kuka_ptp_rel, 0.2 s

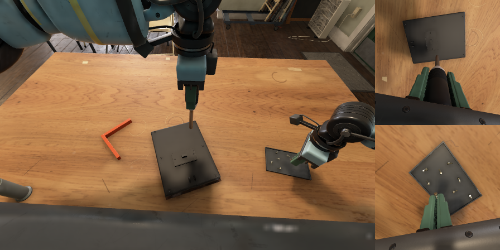R joints 96 70 -88 118 -103 77 -4, 410 -340 68, -1 3 -100, 80 -60 -2, 2. L joints 128 15 -87 96 -77 95 -8, 453 9 290, 0 0 -100, 100 0 0, 31. Torso joints 418. Base. Head 3 54. Camera 181 4 556, 59 3 -81, 5 -100 0

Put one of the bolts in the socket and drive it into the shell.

R: PTP_REL {A1 0.01, A2 0.47, A3 2.58, A4 -1.63, A5 8.17, A6 -3.06, A7 -8.74}
R: GRIP(4.4)
L: GRIP(0.7)
